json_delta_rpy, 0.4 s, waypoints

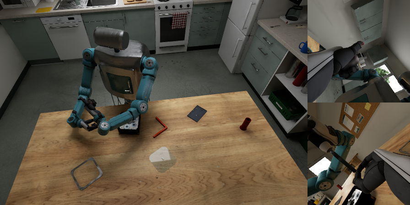R 487 -5 916, -58 80 13, 81 58 8, 0, tips 18 42 106, 19 53 108, 6 45 63. L 436 -17 1117, -92 -18 33, -17 98 7, 0, tips 66 -95 79, 21 -31 69, 5 -32 60. Base. Camera 1044 592 1902, -63 -22 -75, -31 95 -3

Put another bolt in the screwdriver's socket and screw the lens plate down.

{"right": {"position": {"x": 0.2, "y": 1.4, "z": 1.2}, "thumb": {"thumb_x": 0.7, "thumb_y": 14.0, "thumb_z": -9.0}, "index": {"index_x": 3.7, "index_y": -17.0, "index_z": -15.0}}, "left": {"position": {"x": -0.3, "y": 0.1, "z": 0.8}, "rotation": {"roll": 0.2, "pitch": -0.5, "yaw": 0.0}, "thumb": {"thumb_x": -1.6, "thumb_y": -0.6, "thumb_z": 0.5}, "index": {"index_x": 0.5, "index_y": -1.1, "index_z": -3.8}, "middle": {"middle_x": 0.6, "middle_y": -2.2, "middle_z": -1.5}}}
